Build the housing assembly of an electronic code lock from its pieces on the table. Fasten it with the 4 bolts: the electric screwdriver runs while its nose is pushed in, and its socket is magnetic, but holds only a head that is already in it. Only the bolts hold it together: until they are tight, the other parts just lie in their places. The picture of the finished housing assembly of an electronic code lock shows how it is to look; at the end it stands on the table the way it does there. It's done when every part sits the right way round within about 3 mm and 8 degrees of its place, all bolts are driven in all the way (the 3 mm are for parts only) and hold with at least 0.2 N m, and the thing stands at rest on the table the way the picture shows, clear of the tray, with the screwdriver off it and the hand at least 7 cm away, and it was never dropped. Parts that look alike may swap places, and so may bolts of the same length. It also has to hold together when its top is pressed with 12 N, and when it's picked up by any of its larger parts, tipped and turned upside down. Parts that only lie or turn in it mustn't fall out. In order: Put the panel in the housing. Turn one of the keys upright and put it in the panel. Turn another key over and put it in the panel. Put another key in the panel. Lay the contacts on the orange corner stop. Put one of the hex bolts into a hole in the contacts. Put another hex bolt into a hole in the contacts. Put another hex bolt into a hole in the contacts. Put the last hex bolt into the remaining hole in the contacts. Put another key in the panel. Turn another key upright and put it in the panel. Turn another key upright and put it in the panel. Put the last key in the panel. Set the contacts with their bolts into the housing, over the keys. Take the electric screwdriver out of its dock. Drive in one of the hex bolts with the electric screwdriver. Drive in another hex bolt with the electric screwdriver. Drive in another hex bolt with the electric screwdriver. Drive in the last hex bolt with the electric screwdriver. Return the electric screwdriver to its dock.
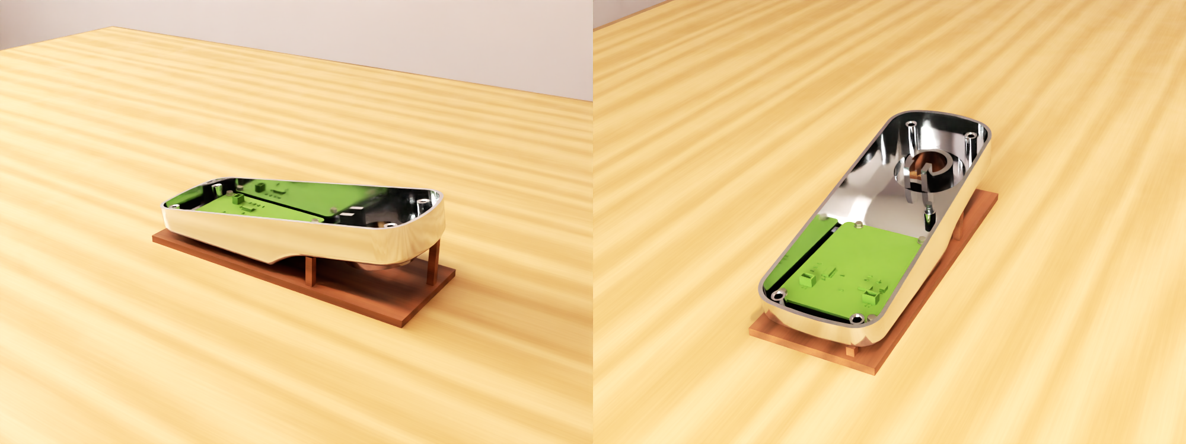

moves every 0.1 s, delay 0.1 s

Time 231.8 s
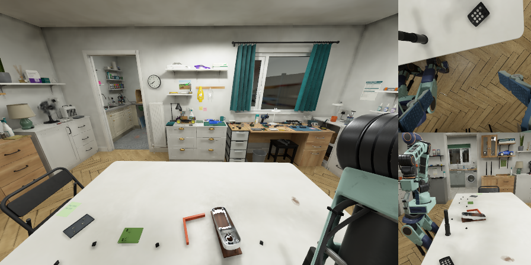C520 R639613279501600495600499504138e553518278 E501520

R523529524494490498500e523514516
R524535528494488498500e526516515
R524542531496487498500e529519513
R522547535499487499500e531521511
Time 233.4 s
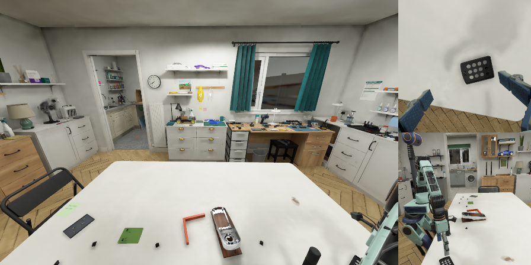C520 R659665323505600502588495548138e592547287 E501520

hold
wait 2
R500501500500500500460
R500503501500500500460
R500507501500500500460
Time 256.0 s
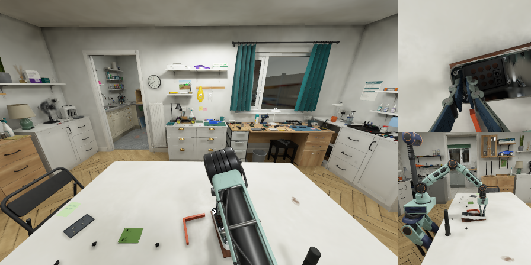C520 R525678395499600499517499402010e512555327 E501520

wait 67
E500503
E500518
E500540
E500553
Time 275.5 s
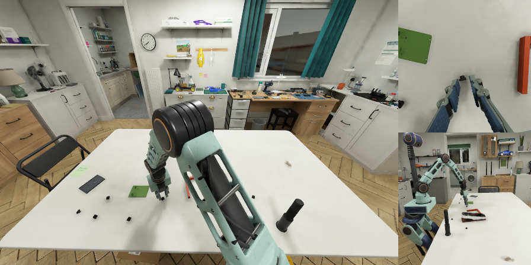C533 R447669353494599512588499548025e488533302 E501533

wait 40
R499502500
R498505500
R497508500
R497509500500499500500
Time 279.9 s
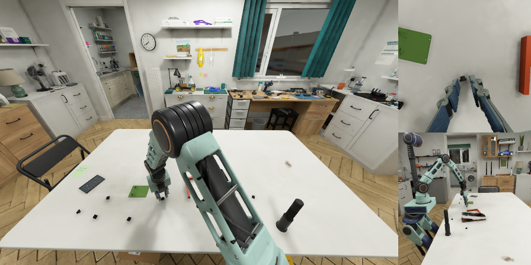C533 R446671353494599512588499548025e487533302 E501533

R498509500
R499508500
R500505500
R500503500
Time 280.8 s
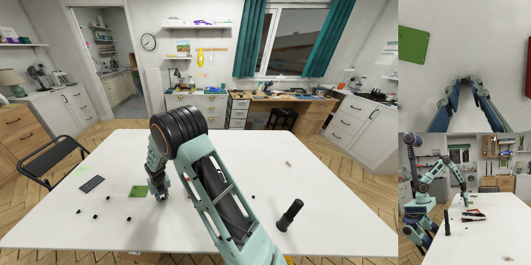C533 R445675353494599512587499549025e485536304 E501533

hold
hold
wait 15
R500499500
R499497500499502501500
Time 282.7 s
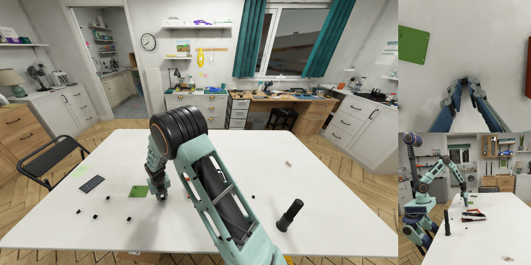C533 R445675353494599512587499549016e485536304 E501533

R499496500496505502500
R500495501492510503500
R500496503486516505500
R500498503480524508500e523513529
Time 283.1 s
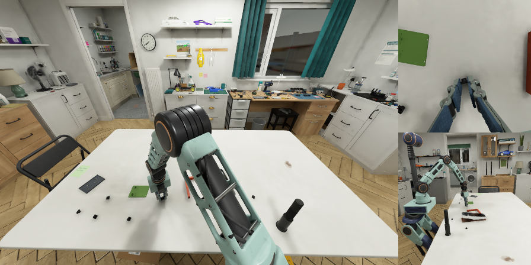C533 R445673353492599507591504542016e488536306 E501533

R501499503476528510500
R501499503475528509500
R502500504474527507500
R501501504473527504500
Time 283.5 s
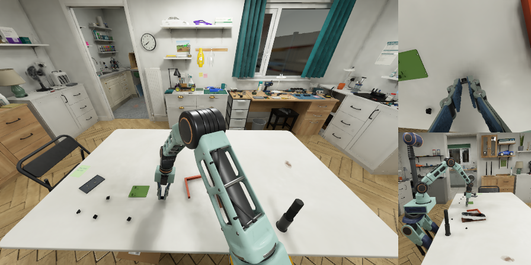C533 R445672354478595480597522500016e498543319 E501533

R501502504470527502500
R502503503469526500500
R502505503471523499500
R502505502477518499500
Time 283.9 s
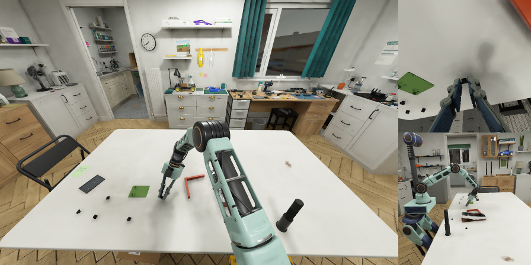C533 R446673355462580453587515454016e505558330 E501533

R501505501484512500500
R500504500492507500500
R501503500497503500500
hold
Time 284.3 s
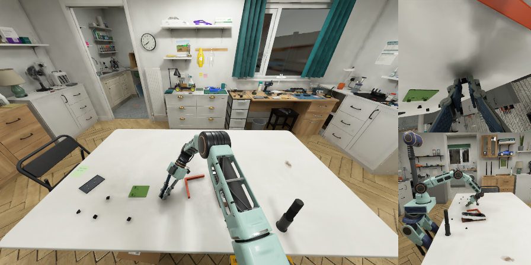C533 R446675356452567443576500436016e508570336 E501533

R500501500500500500514
R499500500500500500509
hold
R500500500
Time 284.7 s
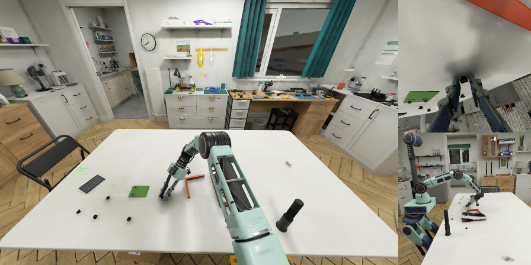C533 R446675356452566443576499435026e508570336 E501533

R500499500
R500498500
R500495500502499500500
R501493500505496501500
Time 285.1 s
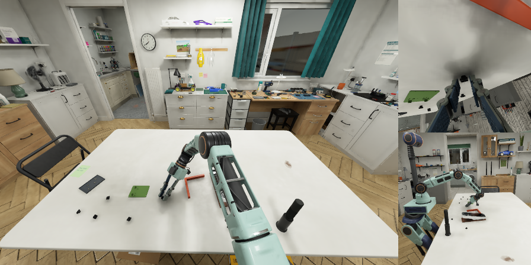C533 R446674356452566443576500435025e508570336 E501533

R500492499510491502500
R499493499517483503500
R499494499523477504500
R499496499525475504500
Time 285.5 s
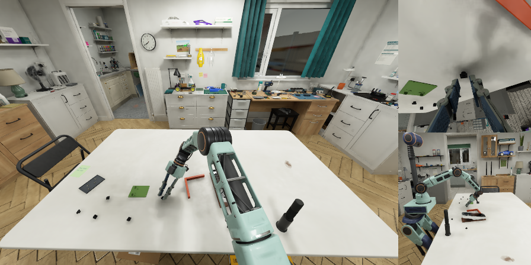C533 R446672356457574447584511447025e507563333 E501533

R499498498525473503500
R498498498525471501500
R498498498523470500500
R498498499522469498500
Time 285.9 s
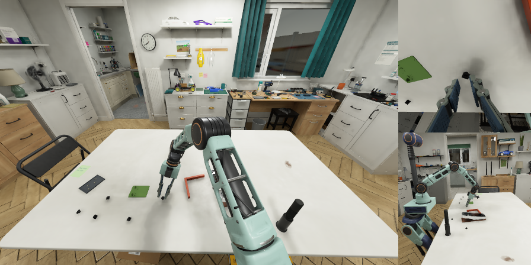C533 R446671355471589464596527492025e503551326 E501533

R499499499520468496500
R499499498519466495500
R498499498518466494500
R498500498515471493500
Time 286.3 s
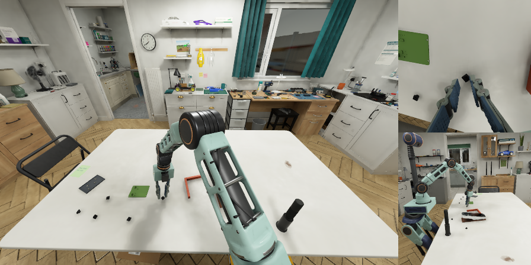C533 R445670354489598483587518546025e496543317 E501533

R499501499512477494500
R500502499507486496500
R500502500504493498500
hold
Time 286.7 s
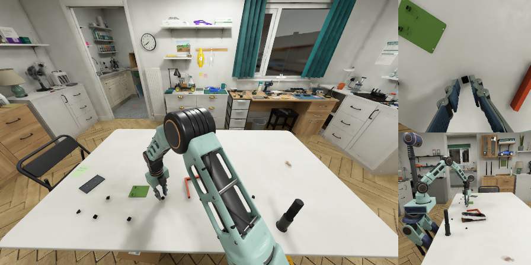C533 R445670354500600499567501575025e490539310 E501533

R500500500
hold
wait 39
R500501500
R500503500
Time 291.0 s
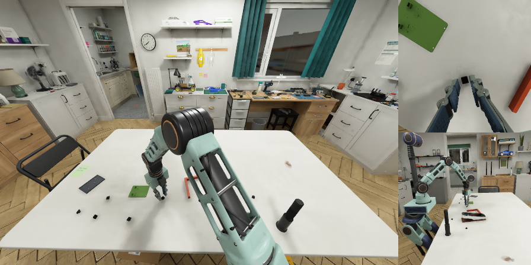C533 R445671354500600500565500576025e489539310 E501533

R500506500
R501508500
R501507500
R500505500500501500500
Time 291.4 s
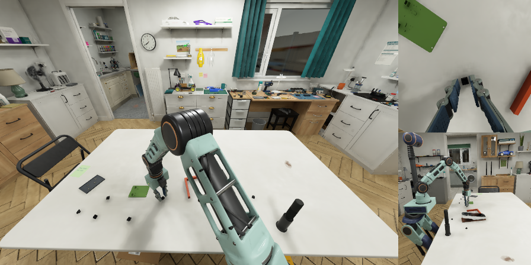C533 R445673354500600500565500576025e488540311 E501533

R500502500
hold
hold
R500500500500500500484
hold
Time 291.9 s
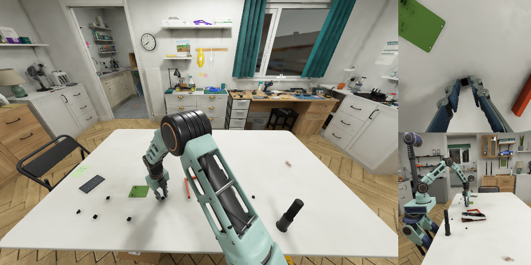C533 R445674354500600500566500575025e488541311 E501533

hold
hold
hold
hold
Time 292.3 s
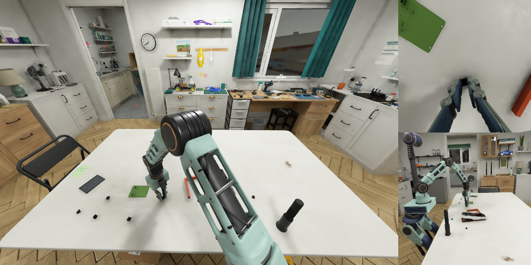C533 R445674354500600500566500575015e488541311 E501533

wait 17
R500497500
R501493501500501500500
R506486503500504500500
R512480506500509500500
R521475510499517500500
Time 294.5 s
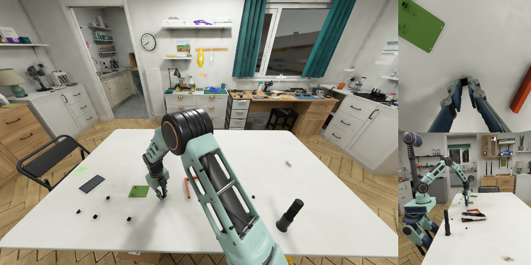C533 R446671355500600500568500574015e489539310 E501533

R529471514499524499500
R533475515500528499500
R535482515500530500500
R539489516500532500500
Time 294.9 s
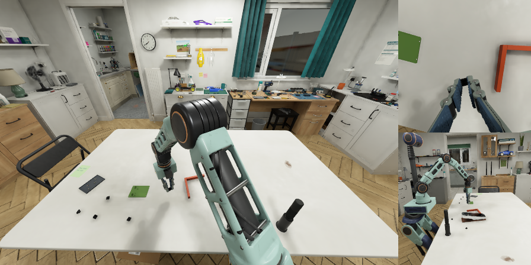C533 R457660360501600500588499548015e496532306 E501533

R541494518500534500500
R543498519500536500500
R545500519500537500500
R544501519500536499500
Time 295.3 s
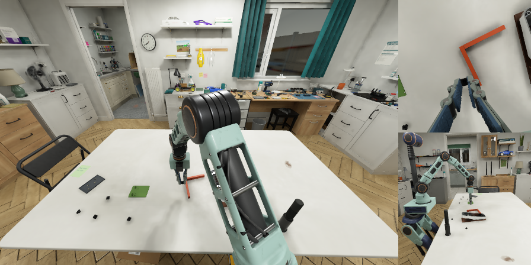C533 R474657367500600500600500499015e501529306 E501533

R541500518500534499500
R541500519500534500500
R542501520501535500500
R543502520501536500500
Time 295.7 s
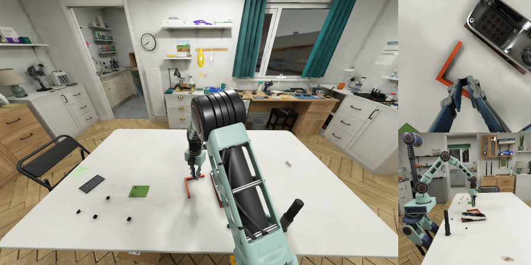C533 R493657375500600499585500448015e505530309 E501533

R543504519501536500500
R541506518500534500500
R538509517500532500500
R531512514501526500500
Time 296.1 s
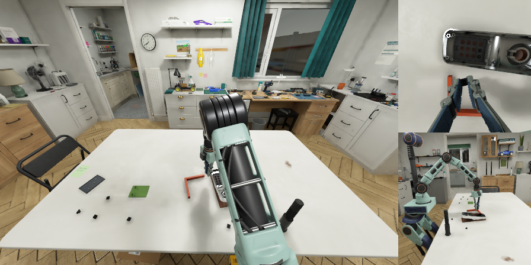C533 R511658383500600500547500412015e508534314 E501533

R523515510501519500500
R514516507501511500500
R505517503500505500500
R501514500
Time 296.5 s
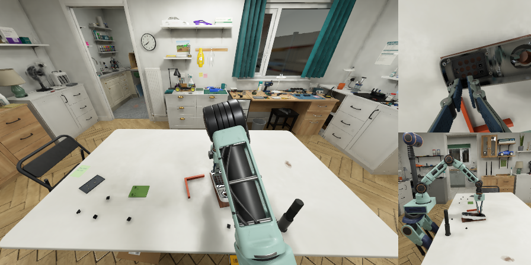C533 R522665388499600500518500402015e511539320 E501533

R500509500
R500505500
hold
hold
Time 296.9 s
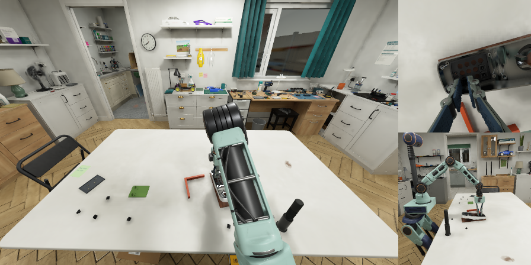C533 R522669388500600500516500401015e511542322 E501533

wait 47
R500501500
R500502500
R500503500
R500504501
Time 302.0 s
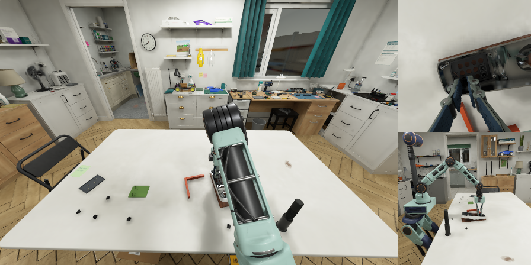C533 R522669388500600500517500401015e511542322 E501533

R500504501
R500503500
R500502499
hold
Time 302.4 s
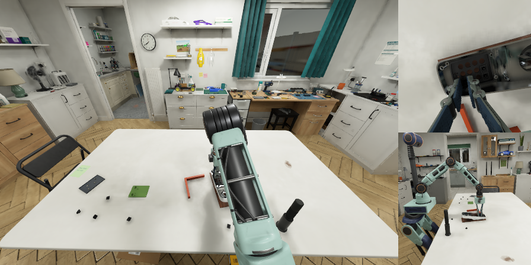C533 R522671389500600500517500401015e511543323 E501533

R500501500500500500515
R500500500500500500505
hold
hold
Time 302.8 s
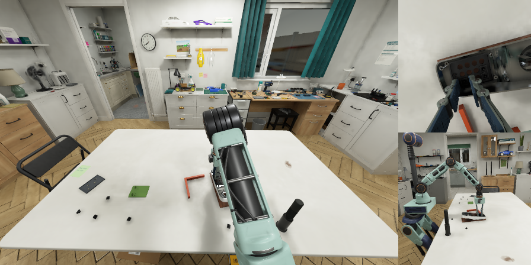C533 R522671389500600500517500401028e511543323 E501533

hold
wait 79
R500499500
R500496500
R500492500
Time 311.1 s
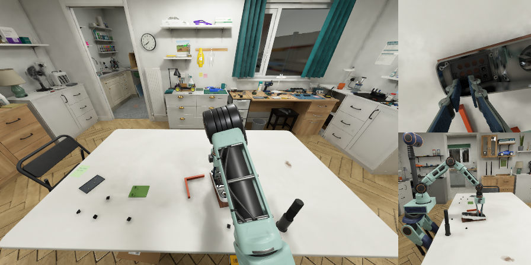C533 R522671388500600500517500401020e511543323 E501533

R501485499
R505479498498498501505
R513479494495494503500
R522482490492490506500
